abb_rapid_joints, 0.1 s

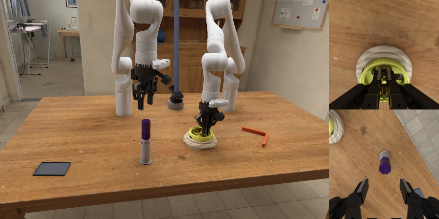R joints 11 27 7 79 -3 73 47, 551 -266 261, 0 0 -100, 79 -62 0, 60. L joints 52 42 25 93 -21 49 -33, 464 24 83, 1 0 -100, 24 -97 0, 8. Camera 1357 -371 578, -90 20 -39, 20 98 4
T_ROB_R: MoveAbsJ [11.4,27.3,6.6,79.4,-3.1,73.5,47.3], vmax, fine, tool0;
T_ROB_R: g_MoveTo 60.5;
T_ROB_L: MoveAbsJ [52.5,42.1,24.9,93.1,-21.5,49.2,-33.0], vmax, fine, tool0;
T_ROB_L: g_MoveTo 7.7;

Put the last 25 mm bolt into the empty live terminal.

T_ROB_L: g_MoveTo 0.0;
